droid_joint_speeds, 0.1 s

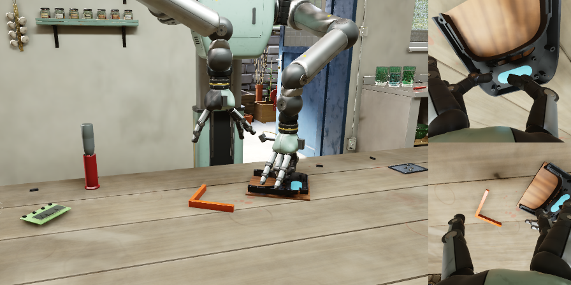R joints 102 33 -124 117 -61 -3 80, 440 -165 939, 0 0 -100, 0 100 0, 126, tips 0 -76 145, 23 103 129, 0 74 147, -23 103 129. L joints 75 9 -110 75 -66 -8 102, 508 32 808, -1 1 -100, -58 81 1, 24, tips 0 22 129, 23 -102 129, 0 -20 130, -23 -99 132. Torso joints 827. Base. Camera 1482 -482 1211, -93 27 -26, 28 96 0

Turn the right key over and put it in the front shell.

[0.00, 0.00, 0.00, 0.00, 0.00, 0.00, 0.00, 0.00, 0.000, 0.000, 0.000, 0.000, 0.000, 0.000, 0.000, 0.000, 0.000, 0.000, 0.000, 0.000, 0.03, 0.03, 0.02, 0.06, -0.03, 0.01, 0.02, 0.81, 0.000, 0.000, 0.000, 0.000, 0.000, 0.000, 0.000, 0.000, 0.000, 0.000, 0.000, 0.000, 0.001, 0.000, 0.000, 0.00]
